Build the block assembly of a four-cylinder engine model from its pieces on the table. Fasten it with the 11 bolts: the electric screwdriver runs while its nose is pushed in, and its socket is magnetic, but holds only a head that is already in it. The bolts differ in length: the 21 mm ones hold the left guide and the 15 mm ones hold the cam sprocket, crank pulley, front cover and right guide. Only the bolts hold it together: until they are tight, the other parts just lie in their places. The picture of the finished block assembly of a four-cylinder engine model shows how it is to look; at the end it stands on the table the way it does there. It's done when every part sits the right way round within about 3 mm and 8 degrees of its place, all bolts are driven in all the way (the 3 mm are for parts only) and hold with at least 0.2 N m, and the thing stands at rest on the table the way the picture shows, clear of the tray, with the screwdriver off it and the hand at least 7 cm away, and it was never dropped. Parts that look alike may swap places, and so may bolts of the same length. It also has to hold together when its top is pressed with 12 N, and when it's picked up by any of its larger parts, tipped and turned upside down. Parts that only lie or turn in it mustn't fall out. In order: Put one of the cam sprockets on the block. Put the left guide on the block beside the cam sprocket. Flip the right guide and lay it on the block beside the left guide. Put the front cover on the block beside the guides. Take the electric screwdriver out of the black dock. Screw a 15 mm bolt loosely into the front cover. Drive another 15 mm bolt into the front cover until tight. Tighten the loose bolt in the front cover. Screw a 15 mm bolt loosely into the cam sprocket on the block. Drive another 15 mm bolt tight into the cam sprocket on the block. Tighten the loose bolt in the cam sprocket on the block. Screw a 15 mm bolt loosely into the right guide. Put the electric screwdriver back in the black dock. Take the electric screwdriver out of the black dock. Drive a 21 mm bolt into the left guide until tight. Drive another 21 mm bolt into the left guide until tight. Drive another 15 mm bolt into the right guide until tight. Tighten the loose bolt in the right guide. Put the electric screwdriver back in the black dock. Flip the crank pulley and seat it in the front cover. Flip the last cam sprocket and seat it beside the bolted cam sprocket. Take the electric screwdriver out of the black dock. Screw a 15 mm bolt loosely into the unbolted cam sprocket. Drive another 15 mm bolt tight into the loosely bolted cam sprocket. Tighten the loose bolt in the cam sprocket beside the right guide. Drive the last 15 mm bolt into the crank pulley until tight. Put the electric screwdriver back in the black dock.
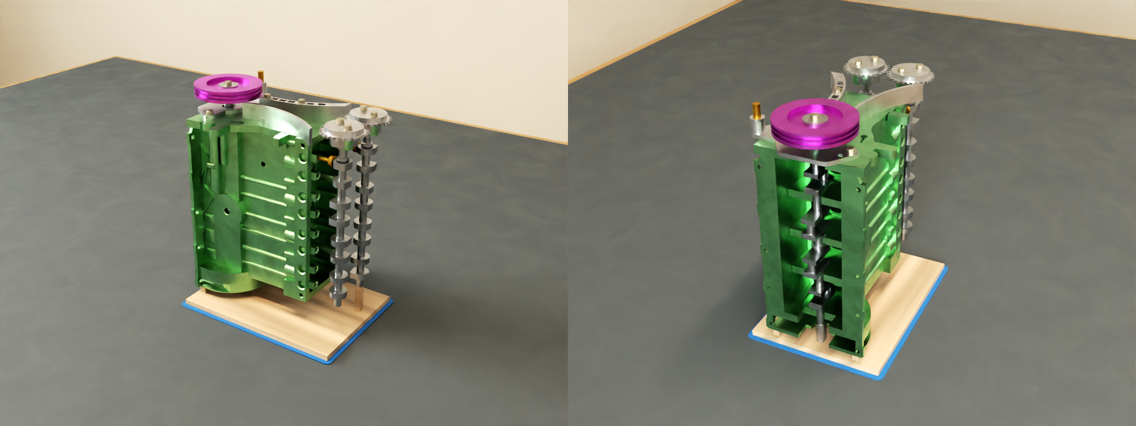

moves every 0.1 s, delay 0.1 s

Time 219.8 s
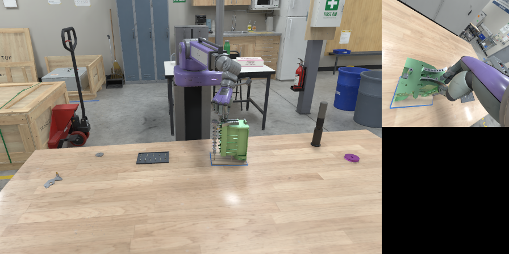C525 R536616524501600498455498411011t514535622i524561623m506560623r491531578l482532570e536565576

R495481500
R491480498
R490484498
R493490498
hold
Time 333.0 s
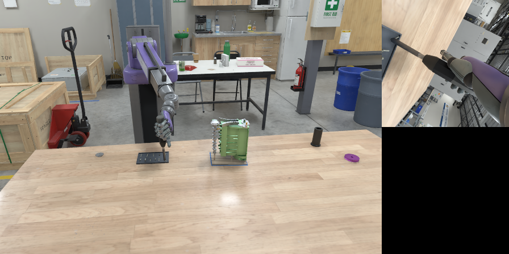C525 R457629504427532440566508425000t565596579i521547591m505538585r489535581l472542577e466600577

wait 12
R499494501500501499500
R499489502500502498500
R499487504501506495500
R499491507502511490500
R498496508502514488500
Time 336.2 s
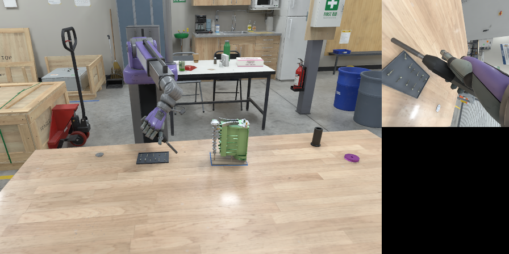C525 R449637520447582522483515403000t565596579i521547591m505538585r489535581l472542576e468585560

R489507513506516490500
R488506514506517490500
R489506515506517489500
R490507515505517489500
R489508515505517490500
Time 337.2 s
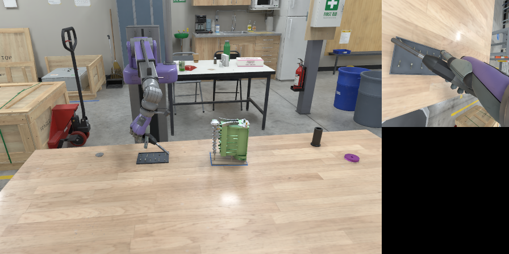C525 R441648536500585553443544431000t565596579i521547591m505538585r489535581l472542576e448587555

R489511516503516490500
R491511515503515491500
R494511510502510493500
R497511504501505496500
R499508500
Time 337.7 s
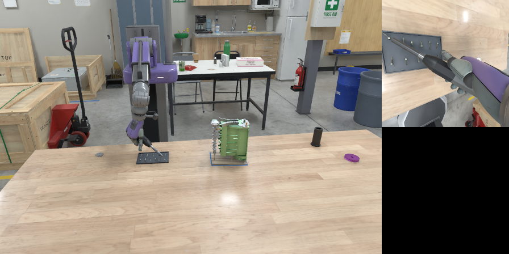C525 R438653542522581555437555445000t565596579i521547591m505538585r489535581l472542576e439591556

hold
R499499500499500500500
R499498501
hold
hold
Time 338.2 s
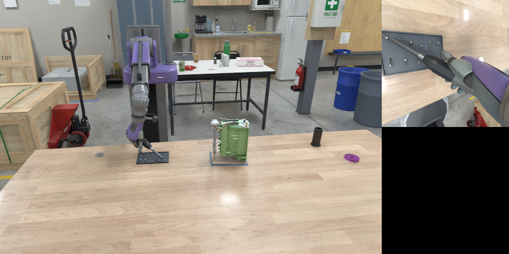C525 R438655542523581555437555446000t565596579i521547591m505538585r489535581l472542576e438593556

hold
R499498500499500500500
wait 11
R500499501
R500501502499500500500
R501502502
R501502501
hold
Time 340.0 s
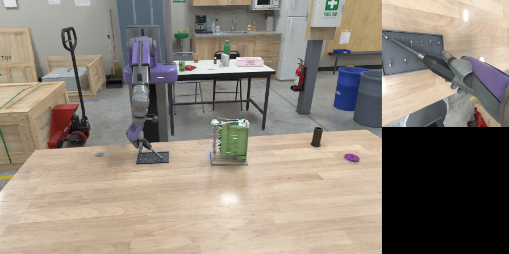C525 R439657542523581554437555445000t565596579i521547591m505538585r489535581l472542576e439594557

R499499501
hold
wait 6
R499499501
hold
hold
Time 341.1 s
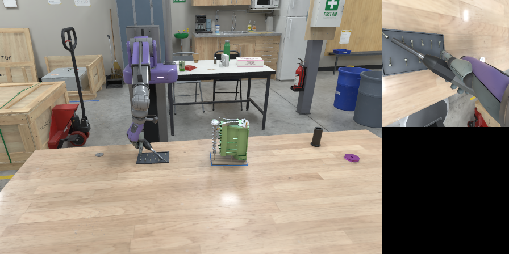C525 R439657542523581554437555445000t565596579i521547591m505538585r489535581l472542576e439594557

hold
hold
hold
hold
hold
R500498501
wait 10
R500499500
R500500500
hold
R499499501
hold
hold
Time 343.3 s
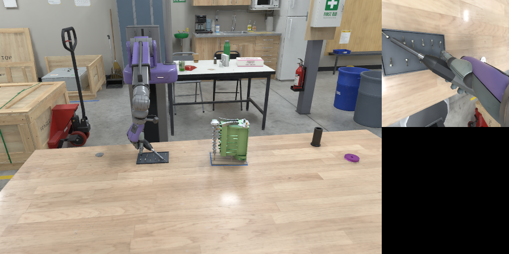C525 R439658542523581554437555445000t565596579i521546590m505538585r489535581l472542576e439595557

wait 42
R501498502500501500500
R506497505500504500500
R508497506500506500500
R506498503
R503498500
R502499498
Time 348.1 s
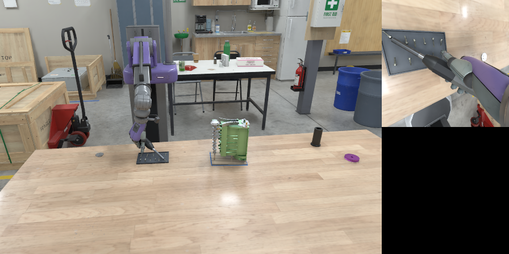C525 R442657544526581553434555449000t565596579i521547590m505538585r489535580l472542576e440594558

hold
R501500499
hold
R501499500
hold
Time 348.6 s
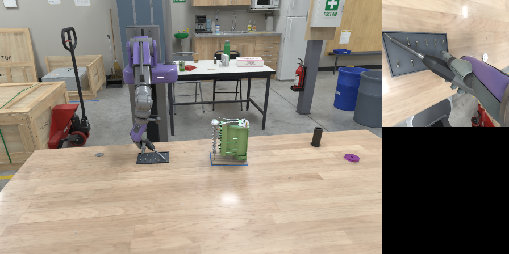C525 R443658543527581552434555449000t565596579i521546590m505538585r489535580l472542576e441595557

R501499500
R501499500
hold
hold
R499498500500500501500
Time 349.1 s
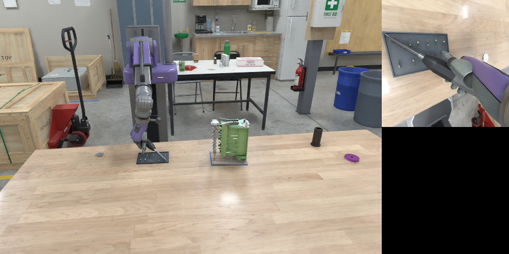C525 R443658543527581552434555449000t565596579i521546590m505538585r489535580l472542576e442595557

hold
hold
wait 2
R500499501
R500499500
hold
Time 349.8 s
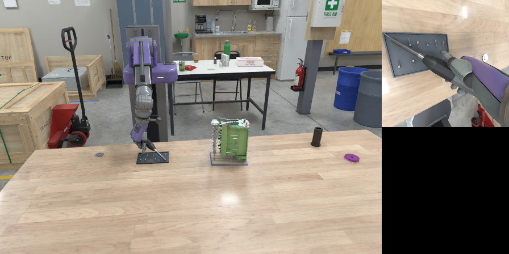C525 R443658543526581552434555449000t565596579i521546590m505538585r489535580l472542576e442595557

R500498500
R500498500499499503500r500499496
R498499498495496506500
R497501497490493508500
R496502497487491509500
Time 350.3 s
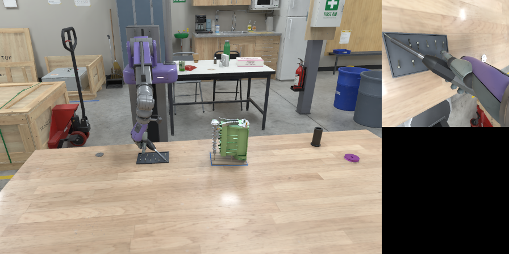C525 R443658542521584549433549444000t565596579i521546590m505537585r489534580l472542576e444595560

R496502497486491510500r500499495
R496502497486491510500
R497501496486491510500
R497501496486491510500
R497501496486491510500
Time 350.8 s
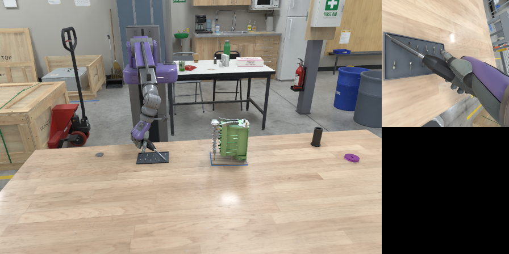C525 R440660539501595530437524426000t565596579i521546590m505537585r489534580l472542576e449598571

R497501496486491510500
R497500496486491510500
R497500496486491510500
R497499496485491510500
R497499495485491510500
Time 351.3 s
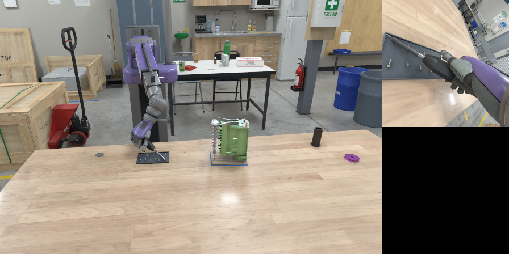C525 R437660536483598506447496415000t565596579i521546590m505537585r489534580l472542576e451603582

R497499496486491510500
R497499496486491510500
R497499496486491510500
R498498496486492509500
R498498496486492509500
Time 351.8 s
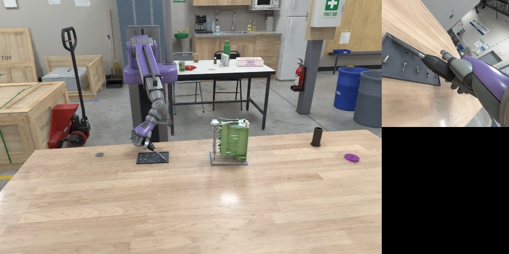C525 R435660532468592479463467413000t565596579i521546590m505537585r489534580l472542576e452612591

R498498497486492510500
R497497497486492510500
R498497496486492510500
R498497496486492510500
R498497497486492509500
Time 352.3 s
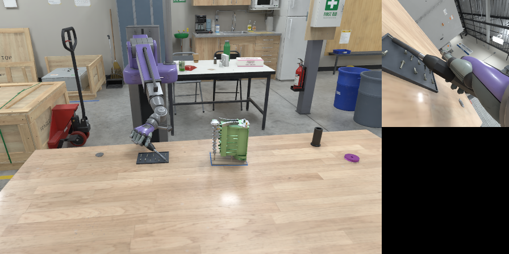C525 R434658529459578453481442421000t565596579i521546590m505537585r489534580l472542576e450622597

R498497497487493508500l500499498
R498500499491496503500
R499503501495498499500
R499504501497499497500m500499494
R499503501498500497500
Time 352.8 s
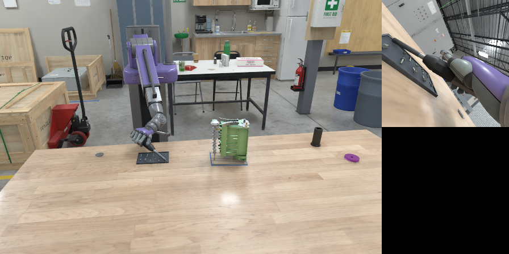C525 R434658528458566438491429430000t565596579i521546590m505537585r489534580l472542576e447630599

hold
hold
hold
R500499500
hold
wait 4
